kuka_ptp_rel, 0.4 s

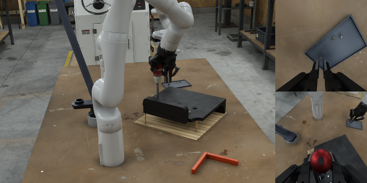R joints 26 11 0 114 -41 62 -67, 281 -21 264, -27 51 -82, 89 47 0, 37. L joints -26 34 -14 123 6 28 -53, 383 392 44, -6 -10 -99, 88 -47 0, 10. Camera 100 -1606 814, 5 92 -38, 100 -7 -4

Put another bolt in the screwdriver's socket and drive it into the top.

R: PTP_REL {A1 -0.08, A2 0.06, A3 0.00, A4 0.40, A5 -0.14, A6 -0.32, A7 0.39}
R: GRIP(27.5)
